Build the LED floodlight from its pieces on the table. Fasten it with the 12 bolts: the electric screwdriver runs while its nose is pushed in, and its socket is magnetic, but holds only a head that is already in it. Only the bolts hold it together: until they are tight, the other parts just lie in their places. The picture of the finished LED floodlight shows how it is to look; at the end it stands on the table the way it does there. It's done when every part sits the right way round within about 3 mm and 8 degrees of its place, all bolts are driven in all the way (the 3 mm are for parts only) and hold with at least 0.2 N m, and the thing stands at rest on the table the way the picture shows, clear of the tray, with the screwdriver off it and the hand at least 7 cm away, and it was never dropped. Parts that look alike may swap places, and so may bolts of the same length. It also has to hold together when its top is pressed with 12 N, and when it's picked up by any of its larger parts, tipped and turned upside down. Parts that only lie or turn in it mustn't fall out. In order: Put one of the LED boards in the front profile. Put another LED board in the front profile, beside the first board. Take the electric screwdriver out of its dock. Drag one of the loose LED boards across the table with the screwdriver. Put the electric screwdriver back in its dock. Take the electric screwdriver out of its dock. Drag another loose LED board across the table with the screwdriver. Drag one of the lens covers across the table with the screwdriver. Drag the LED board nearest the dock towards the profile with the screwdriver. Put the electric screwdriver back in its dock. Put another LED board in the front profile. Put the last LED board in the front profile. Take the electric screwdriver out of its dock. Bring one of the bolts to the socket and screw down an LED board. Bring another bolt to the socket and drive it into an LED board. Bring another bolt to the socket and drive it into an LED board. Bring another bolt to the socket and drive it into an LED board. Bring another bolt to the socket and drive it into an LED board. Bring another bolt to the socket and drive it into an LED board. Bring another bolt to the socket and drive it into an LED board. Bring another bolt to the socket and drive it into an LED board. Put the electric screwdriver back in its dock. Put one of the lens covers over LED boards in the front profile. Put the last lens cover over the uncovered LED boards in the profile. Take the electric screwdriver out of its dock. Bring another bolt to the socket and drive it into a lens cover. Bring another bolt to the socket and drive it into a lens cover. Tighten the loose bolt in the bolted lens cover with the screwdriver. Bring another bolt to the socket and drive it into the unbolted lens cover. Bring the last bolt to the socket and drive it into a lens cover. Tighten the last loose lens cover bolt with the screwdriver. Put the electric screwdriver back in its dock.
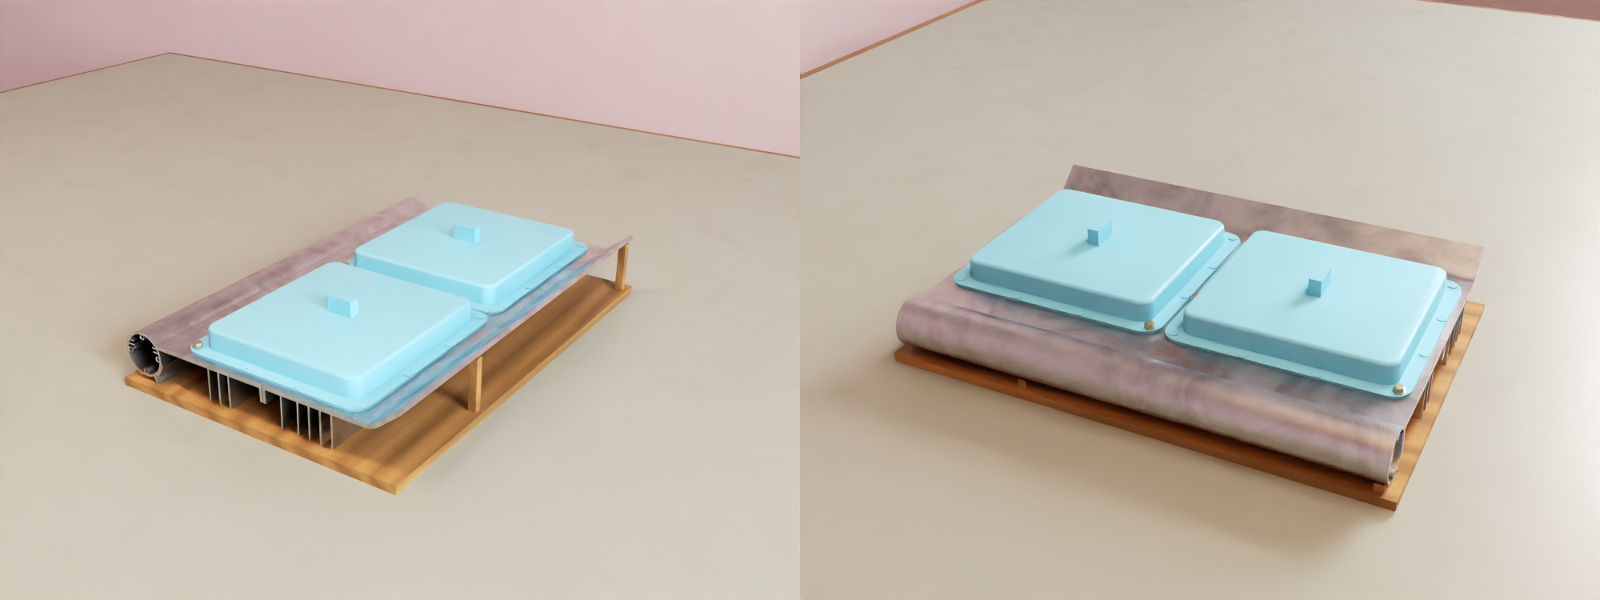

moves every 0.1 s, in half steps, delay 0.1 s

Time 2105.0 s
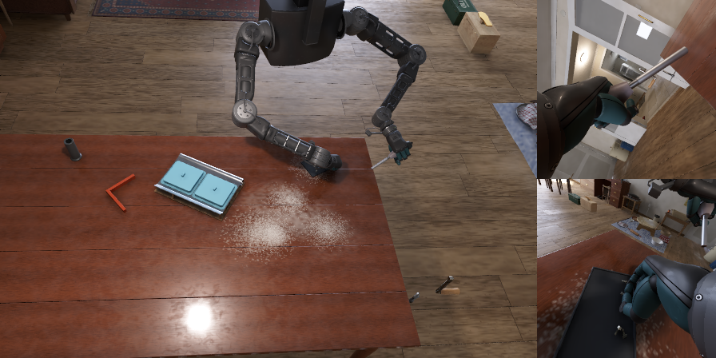C553 R600854532492596526595500531000t517536606i519553608m506544567r490542559e501784538 L677825520556572459497551586000t536440604i519466573m505467572r491470566e693774637

Rr500499505
Rm500500502r500499505
Rm500500502r500499504
Rm500500502
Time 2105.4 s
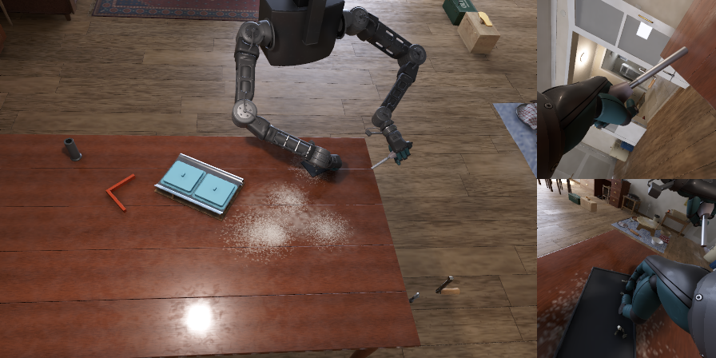C553 R600854532492596526595500531003t517534606i518560608m506544570r490540565e501784538 L677825520556572459497551586000t536440604i519466573m505467572r491470566e693774637

Rm500500502 Lm501490485
R502494499m500500502
R502488499m500500502
R502482499m500500502
R500478500m500500502
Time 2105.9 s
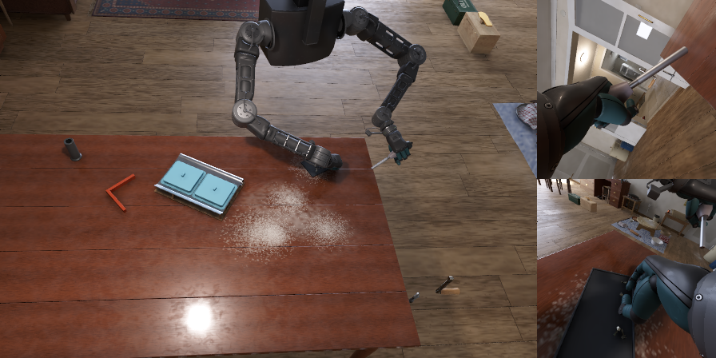C553 R600853532492596526595500531003t517534606i518560608m506544572r490540566e501783538 L677825520556572459497551586000t536440604i519466573m506467572r491470566e693774637

R500484500m500500502
Lm500491484
hold
hold
hold
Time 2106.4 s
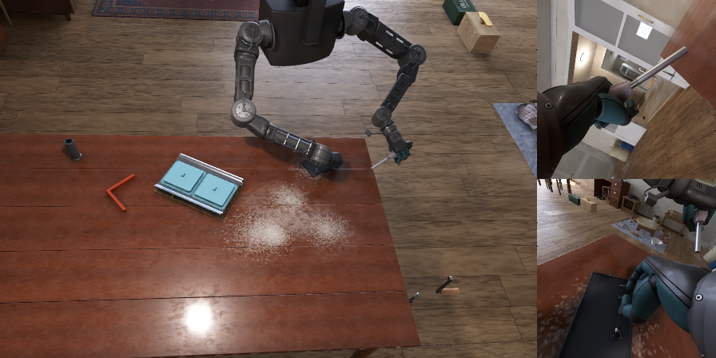C553 R600850532491596526595500531003t517534606i518560608m506543574r490540566e500782537 L677825520556572459497551586000t536440604i519466573m506467572r491470566e693774637

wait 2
R502492499
R501476497e497484490 Lm499491485
R497460490490500499500
R493450479474500494500
R493450474465500490500
